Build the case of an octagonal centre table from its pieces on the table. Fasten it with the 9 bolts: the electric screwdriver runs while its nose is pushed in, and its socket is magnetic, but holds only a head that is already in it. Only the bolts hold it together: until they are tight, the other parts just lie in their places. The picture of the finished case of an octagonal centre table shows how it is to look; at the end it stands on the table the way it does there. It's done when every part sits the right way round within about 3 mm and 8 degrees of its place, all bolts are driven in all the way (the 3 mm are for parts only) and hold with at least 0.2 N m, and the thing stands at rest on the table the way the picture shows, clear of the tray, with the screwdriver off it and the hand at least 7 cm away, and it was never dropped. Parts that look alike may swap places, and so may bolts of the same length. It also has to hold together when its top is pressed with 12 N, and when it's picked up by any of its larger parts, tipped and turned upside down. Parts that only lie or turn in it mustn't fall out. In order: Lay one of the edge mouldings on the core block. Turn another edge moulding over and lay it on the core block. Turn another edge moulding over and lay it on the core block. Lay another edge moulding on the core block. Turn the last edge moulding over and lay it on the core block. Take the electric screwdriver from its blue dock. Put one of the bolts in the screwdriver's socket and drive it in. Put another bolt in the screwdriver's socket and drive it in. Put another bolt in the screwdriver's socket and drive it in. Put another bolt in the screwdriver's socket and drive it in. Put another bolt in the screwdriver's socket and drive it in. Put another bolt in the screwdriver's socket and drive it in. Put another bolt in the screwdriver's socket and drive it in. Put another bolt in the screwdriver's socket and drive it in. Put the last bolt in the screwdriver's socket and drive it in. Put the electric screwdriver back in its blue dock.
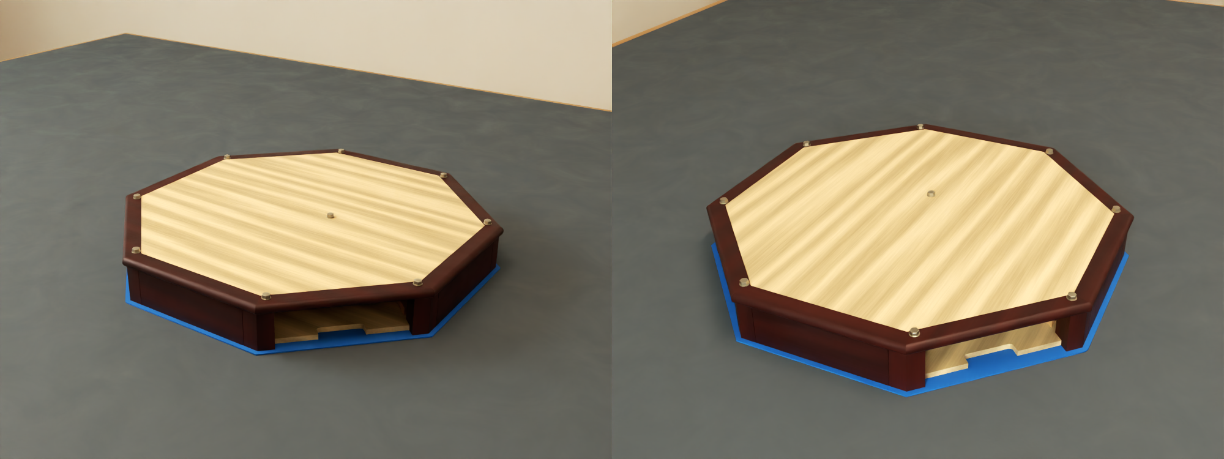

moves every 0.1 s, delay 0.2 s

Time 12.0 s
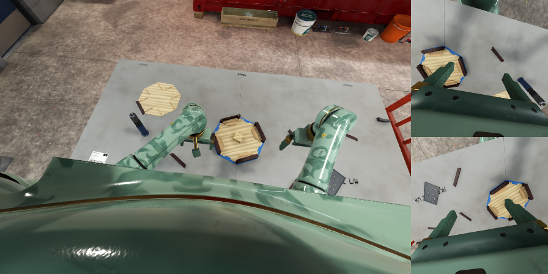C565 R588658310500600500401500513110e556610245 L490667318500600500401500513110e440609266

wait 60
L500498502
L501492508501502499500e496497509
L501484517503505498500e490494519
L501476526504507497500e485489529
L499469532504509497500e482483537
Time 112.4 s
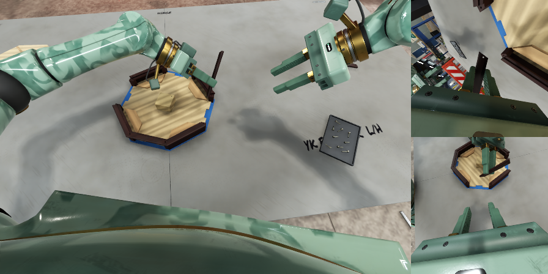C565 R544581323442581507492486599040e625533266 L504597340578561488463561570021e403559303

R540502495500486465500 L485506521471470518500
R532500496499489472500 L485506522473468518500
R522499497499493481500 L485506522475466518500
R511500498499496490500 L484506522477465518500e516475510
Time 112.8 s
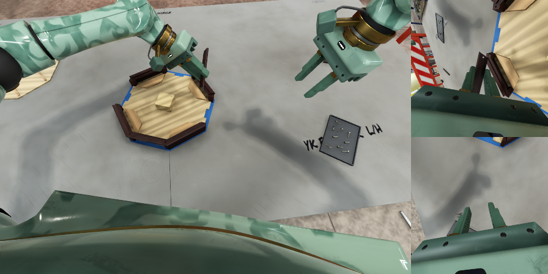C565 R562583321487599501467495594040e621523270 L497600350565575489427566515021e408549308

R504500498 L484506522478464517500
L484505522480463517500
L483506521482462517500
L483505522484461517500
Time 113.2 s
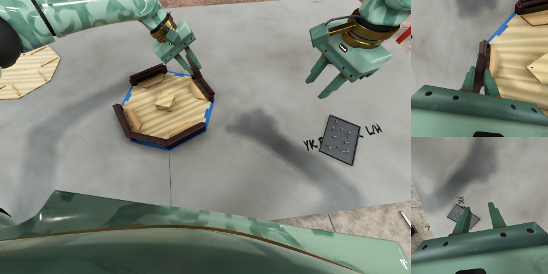C565 R567583321500600500463500593040e619522271 L490603359550586491421541454021e415540313

L484506521486461516500
L487507519489464514500
L489510515492471511500
L493514509496482507500
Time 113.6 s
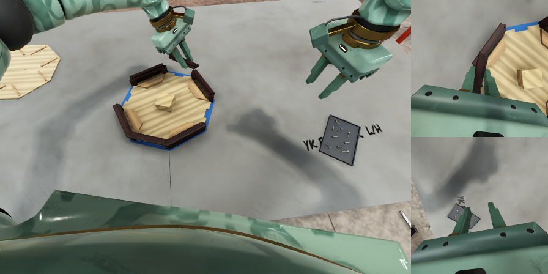C565 R566583321500600500463500593040e619522271 L483606369532594493455509411021e425536315

L497517504499492504500
L499514501
L500510499
hold
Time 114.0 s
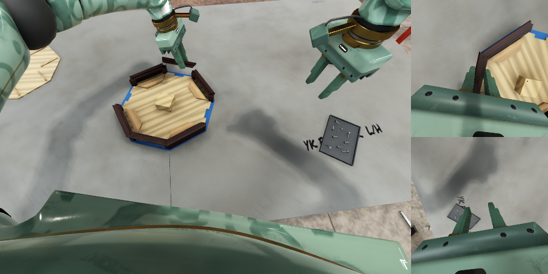C565 R566583321500600500463500593040e619522271 L480612373525597494476500403021e430539316

hold
L500499500500500500500
hold
hold
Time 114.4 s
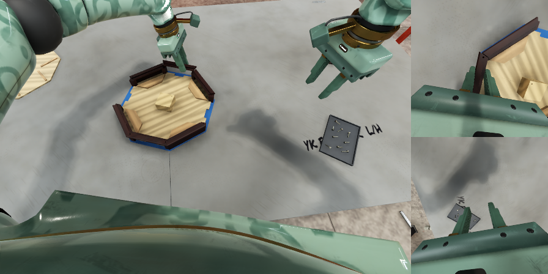C565 R566583321500600500463500593040e619522271 L480614372525597494476501403021e431540316

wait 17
L500500499
L500502499
L499503499
L499503498499500500500e502498501
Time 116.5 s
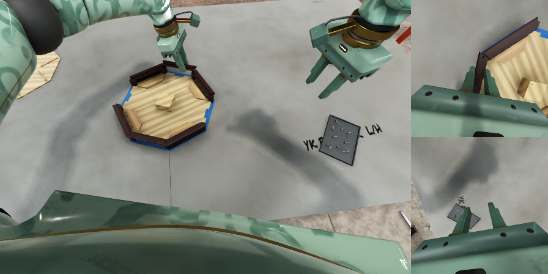C565 R566583321500600500463500593040e619522271 L480614372525597494476500403021e431540316

L499502496
L499500496
L499499497
hold
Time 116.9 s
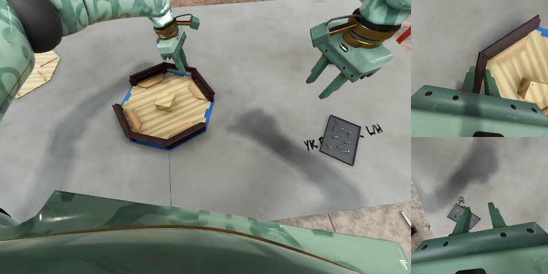C565 R566583320500600500463500593040e619521271 L480615371525597493476500403021e430539316

L500501499
L500501499
hold
hold
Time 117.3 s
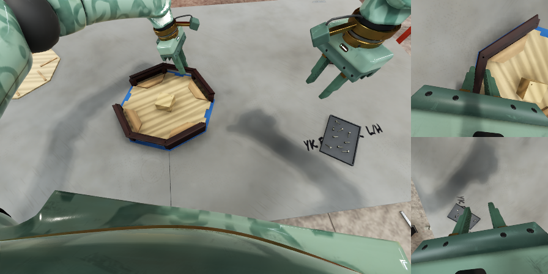C565 R566583320500600500463500593040e619522271 L480616371525597493476499403021e430539316

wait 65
L500500499500500500513
hold
hold
hold
